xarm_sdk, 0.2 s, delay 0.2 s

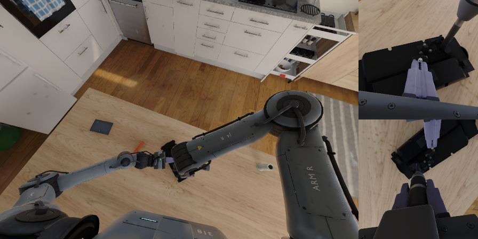R 228 -14 192, -2 -1 -100, 96 26 -2, 30. L 254 57 66, 18 -75 -64, -97 -23 0, 2. Base. Head 10 68. Camera 216 10 861, 37 7 -93, 18 -98 0
right.set_servo_cartesian([228.3, -14.0, 192.5, -178.8, 0.1, 105.3])
right.set_gripper_position(274)
left.set_servo_cartesian([254.3, 57.5, 66.3, -179.8, -50.2, -76.8])
left.set_gripper_position(18)
base.move(0.0, 0.0, 0.0)
head.move(10.1, 67.9)

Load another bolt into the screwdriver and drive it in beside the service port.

right.set_servo_cartesian([228.4, -14.1, 190.4, -178.8, 0.1, 105.3])
right.set_gripper_position(10)
left.set_servo_cartesian([253.9, 57.3, 63.4, -180.1, -49.8, -76.4])
left.set_gripper_position(26)
base.move(0.1, -0.1, 0.0)
head.move(10.3, 67.9)
